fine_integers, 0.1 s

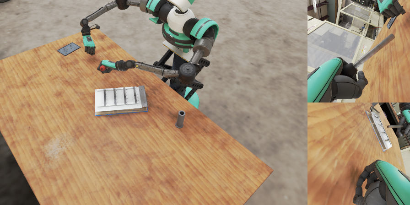R 534 -416 26, 26 -2 -97, 7 100 0, 0, tips 17 40 106, 19 53 108, 7 44 66, -10 42 59, -22 40 53. L 650 -88 126, 64 -24 -73, -22 86 -47, 0, tips 35 -62 103, 20 -36 68, 5 -35 69, -9 -32 65, -22 -30 63. Base. Camera 1183 938 1115, -48 -48 -74, -75 66 6
53418,-41557,2562,1064,28747,-210,0,1707,4005,10620,1948,5271,10805,678,4375,6606,-979,4191,5893,-2157,4037,5336,64979,-8788,12612,-4886,24123,-5121,0,3476,-6189,10325,2014,-3641,6815,548,-3544,6881,-912,-3156,6457,-2157,-3007,6251,0,0,0

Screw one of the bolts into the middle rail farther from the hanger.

52928,-37776,2235,-2776,28205,393,42,1802,4303,10520,1978,5008,10583,675,4375,6644,-984,4202,5877,-2134,4038,5328,65425,-11872,10766,-4880,24099,-5121,0,3422,-6397,10203,2067,-4735,5816,447,-4462,5606,-1057,-4160,5273,-2196,-3866,4562,2,-3,-3
